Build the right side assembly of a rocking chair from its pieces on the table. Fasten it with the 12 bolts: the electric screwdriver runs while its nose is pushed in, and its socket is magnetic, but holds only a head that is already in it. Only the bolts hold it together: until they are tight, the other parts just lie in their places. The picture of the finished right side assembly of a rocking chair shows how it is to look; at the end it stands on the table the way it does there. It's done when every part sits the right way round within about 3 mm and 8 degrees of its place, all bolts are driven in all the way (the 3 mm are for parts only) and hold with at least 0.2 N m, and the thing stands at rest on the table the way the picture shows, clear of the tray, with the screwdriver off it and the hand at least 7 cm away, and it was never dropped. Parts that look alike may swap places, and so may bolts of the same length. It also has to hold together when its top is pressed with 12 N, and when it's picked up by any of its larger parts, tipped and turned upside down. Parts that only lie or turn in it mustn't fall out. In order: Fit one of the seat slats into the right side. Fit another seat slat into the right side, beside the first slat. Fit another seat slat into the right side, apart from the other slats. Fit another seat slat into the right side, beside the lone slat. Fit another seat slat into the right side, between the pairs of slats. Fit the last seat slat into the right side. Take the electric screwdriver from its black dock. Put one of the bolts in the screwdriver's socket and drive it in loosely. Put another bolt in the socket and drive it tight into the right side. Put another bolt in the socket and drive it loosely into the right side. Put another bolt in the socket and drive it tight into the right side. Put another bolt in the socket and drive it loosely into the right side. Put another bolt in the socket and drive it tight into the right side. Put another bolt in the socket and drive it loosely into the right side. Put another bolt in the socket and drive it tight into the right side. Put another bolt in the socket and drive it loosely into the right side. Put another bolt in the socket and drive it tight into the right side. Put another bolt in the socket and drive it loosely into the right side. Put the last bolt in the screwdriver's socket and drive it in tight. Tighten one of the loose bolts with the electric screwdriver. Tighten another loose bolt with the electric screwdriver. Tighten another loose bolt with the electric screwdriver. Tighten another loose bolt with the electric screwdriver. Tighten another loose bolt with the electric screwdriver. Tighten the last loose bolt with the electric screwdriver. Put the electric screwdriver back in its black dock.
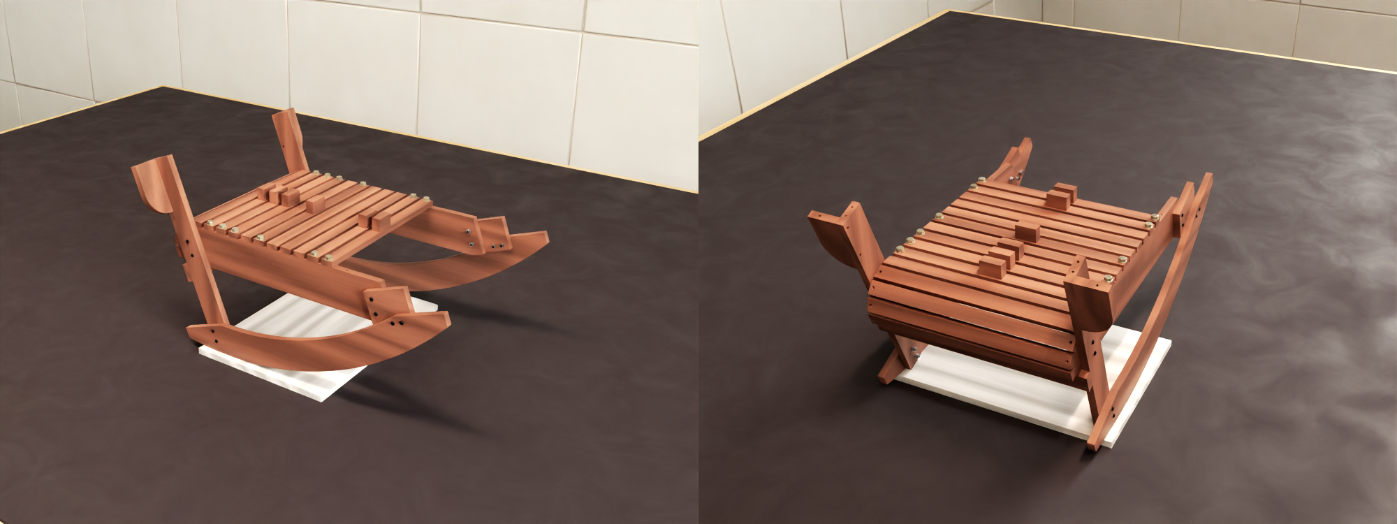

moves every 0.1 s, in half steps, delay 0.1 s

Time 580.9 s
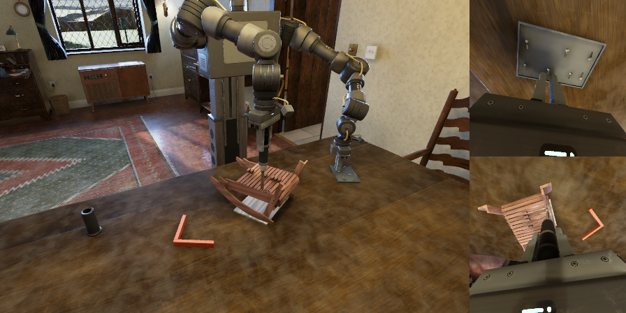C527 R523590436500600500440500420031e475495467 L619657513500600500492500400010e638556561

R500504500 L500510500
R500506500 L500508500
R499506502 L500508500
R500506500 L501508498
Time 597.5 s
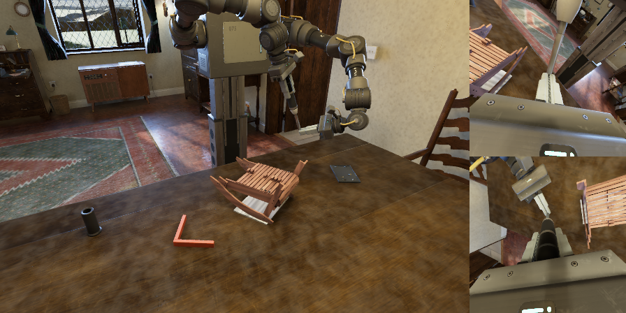C527 R553564495535593510445529421031e472481471 L567603499415535539533478592002e621531532

L498500499
hold
hold
hold
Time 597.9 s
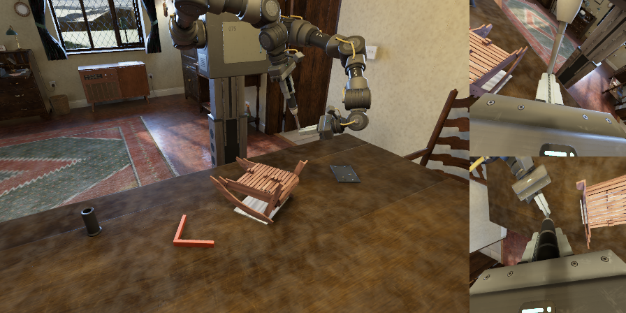C527 R553564494535593510445529421031e472481471 L567603499415535539533477592002e621532532

hold
hold
hold
hold
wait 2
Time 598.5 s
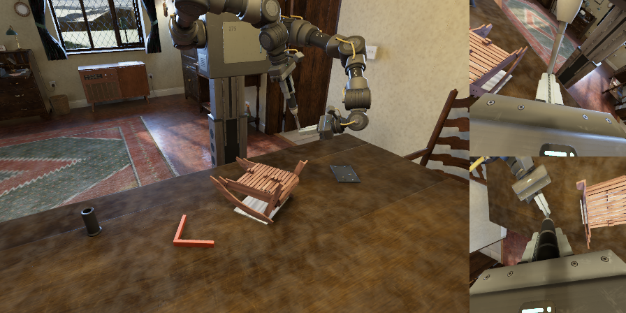C527 R553564494535593510445529421031e472481471 L567603499415535539533477592002e621532532

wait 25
L500500500500500500514
L500500500500500500508
hold
hold
hold
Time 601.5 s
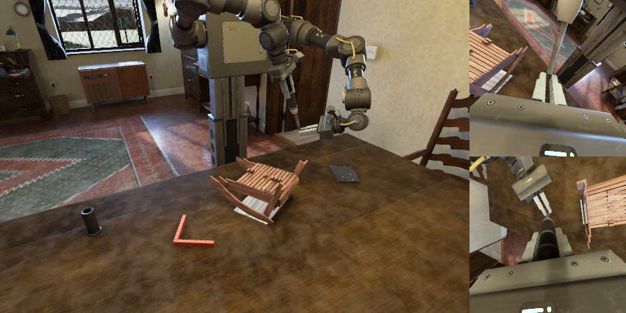C527 R553564495535593510446529421031e472481471 L567603499415535539533477592009e620532532

hold
L502500501
L516500496
R498496499 L532502490503498497500
R492490492499500504500 L544510490514492485500
R488486478498500508500 L548520493527484470500
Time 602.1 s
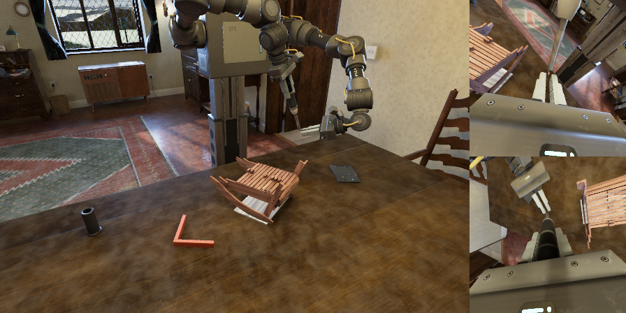C527 R553564495535593510446529421031e472481471 L570604498415535539532476592009e620532531

R484494454495500517500 L542528497539476457500
R483508435491500524500 L537532502545468450500
R482518424489500530500 L534534505548464449500
R482524424489500532500 L536536506546460448500
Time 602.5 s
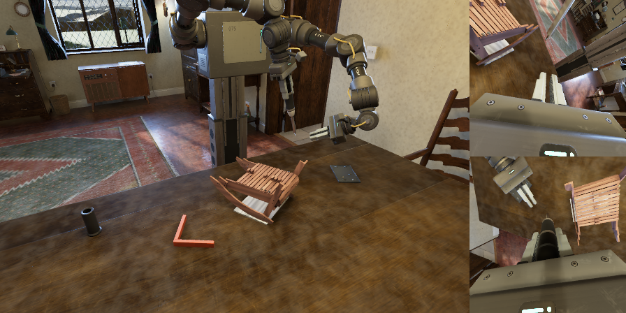C527 R550563486524597507443520420031e475478473 L579609497420548536507448585009e619530531

R483530435489500530500 L535538508546458448500
R487536449491500524500 L535536508543456450500
R491544466494500515500 L534534505541452451500
R492552477 L534534505536448452500
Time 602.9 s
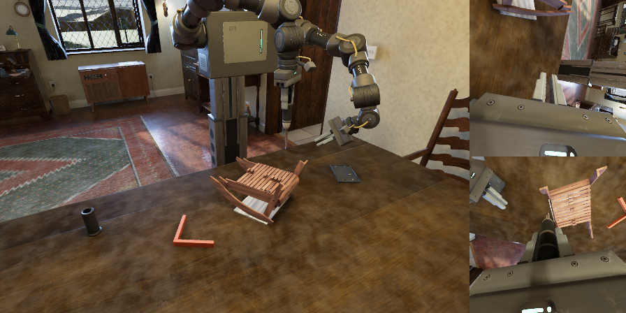C527 R547569472503600501441503420031e486478477 L586616499430564532462429560009e621530532

R495556488e510532493 L534534505534446453500
R497556495 L534532505534444453500
R500544500 L534532505531442455500
R499532502 L536530506527440456500
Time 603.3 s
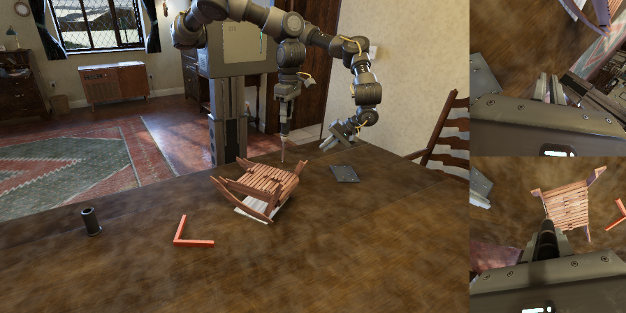C527 R546579469501600500441500420031e489485476 L592623499442577526428436526009e625532535

R500520500 L538532504524436459500
R499516502 L538532504522434460500
R499508502 L536532504519432462500
L536530504515432461500
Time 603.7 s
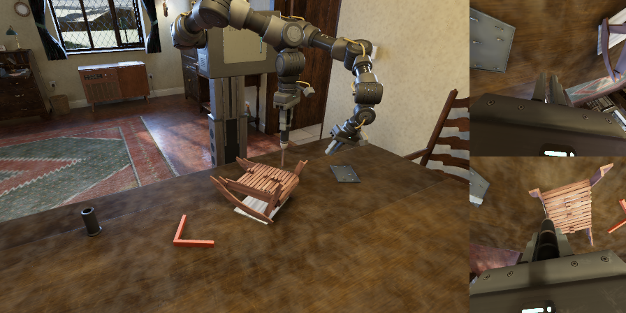C527 R546587469501600500440500420031e490489475 L601630500459589519411464473009e630536541

L538530504512430464500
L538530506510428465500
L536532506505428466500
L534532503503428468500
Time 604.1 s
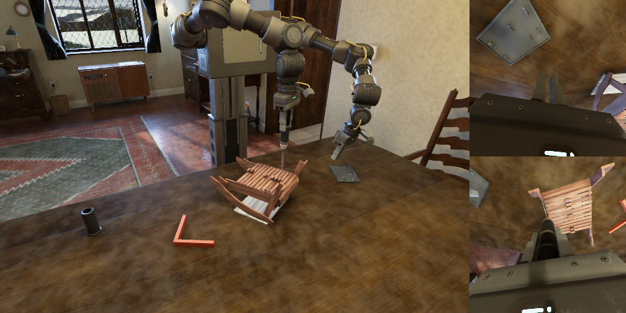C527 R546587469501600500440500420031e490489475 L608636501474596512426488434009e634540546

L531534502498426470500
L529534502495428472500
L524540503496442478500
L518544503496458486500
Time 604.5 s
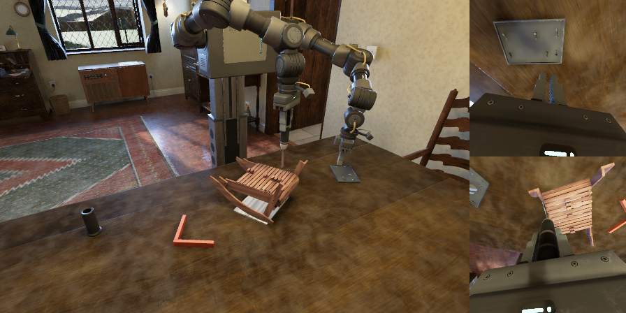C527 R546587469501600500440500420031e490489475 L615643501491600504468501405009e636546551

L512554503496478493500
L507558504
L503546503
L502528501
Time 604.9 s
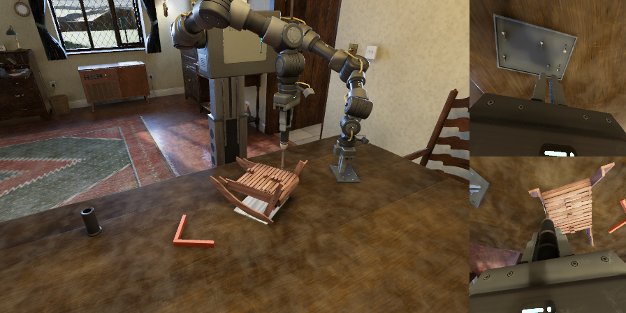C527 R546587469501600500440500420031e490489475 L618654502500600500493500400009e633553552

hold
hold
L499498502
hold
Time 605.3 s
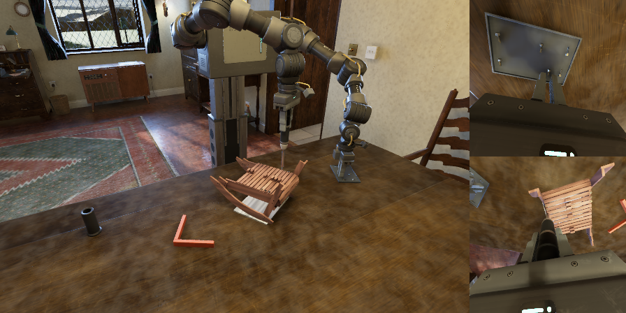C527 R546587469501600500440500420031e490489475 L619658502500600500493500400009e631555551

hold
hold
hold
hold
hold
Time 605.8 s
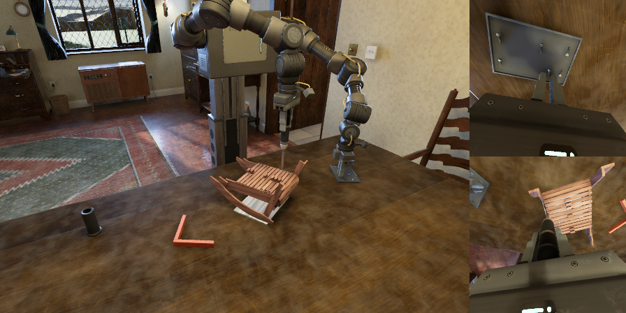C527 R546587469501600500440500420031e490489475 L619658502500600500493500400009e631555552

hold
hold
hold
hold
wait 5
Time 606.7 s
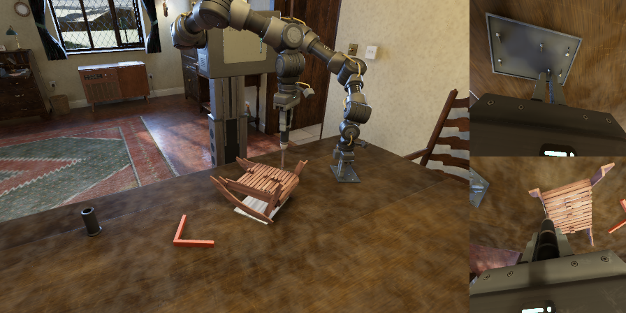C527 R546587469501600500440500420031e490489475 L619658502500600500493500400009e631555552

hold
hold
hold
hold
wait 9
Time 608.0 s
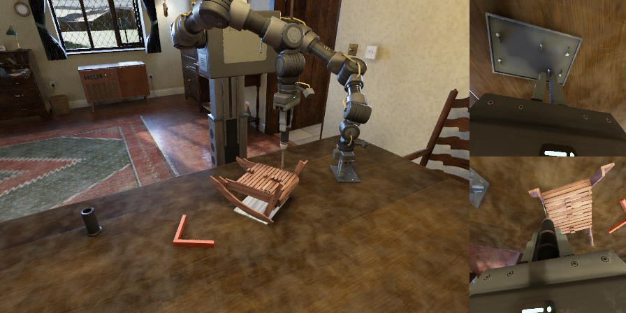C527 R546587469501600500440500420031e490489475 L619658502500600500493500400009e631555552

hold
hold
hold
hold
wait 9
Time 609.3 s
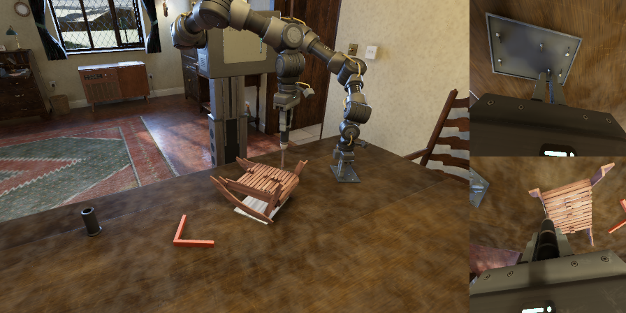C527 R546587469501600500440500420031e490489475 L619658502500600500493500400009e631555552

hold
hold
hold
hold
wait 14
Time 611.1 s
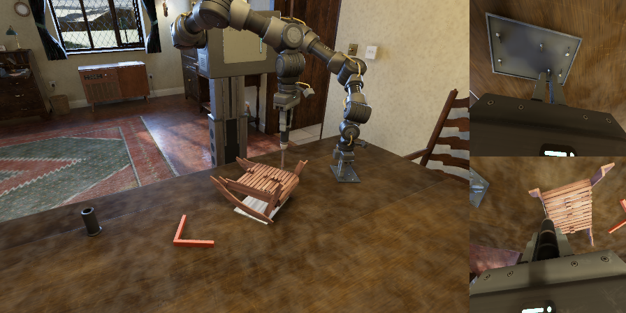C527 R546587469501600500440500420031e490489475 L619658502500600500493500400009e631555552

hold
hold
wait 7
R498500499
hold
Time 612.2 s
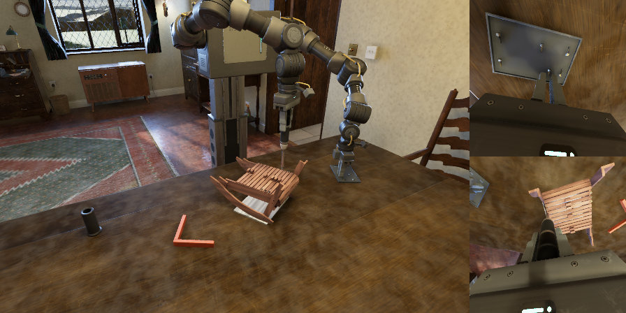C527 R546587469501600500440500420031e490489475 L619658502500600500493500400009e631555552

R498500499
hold
R498500501
hold
R499500502
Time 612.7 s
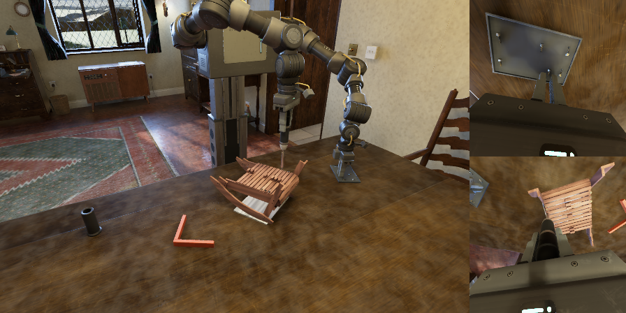C527 R545588469501600500440500420031e490490475 L619658502500600500493500400009e631555552

hold
R502500501
hold
hold
hold
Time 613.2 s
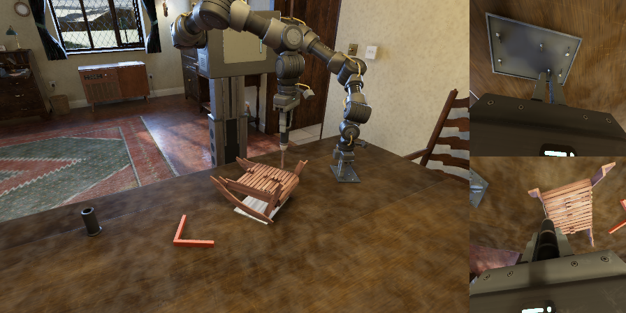C527 R546588469501600500440500420031e490490475 L619658502500600500493500400009e631555552

R498500501
hold
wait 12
R499500502
hold
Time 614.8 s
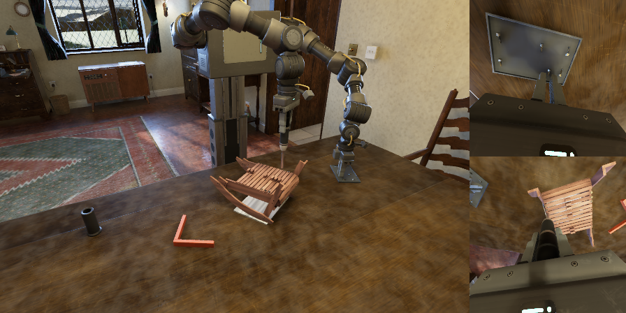C527 R545589469501600500440500420031e490490475 L619658502500600500493500400009e631555552

R498502501
hold
hold
R500498500
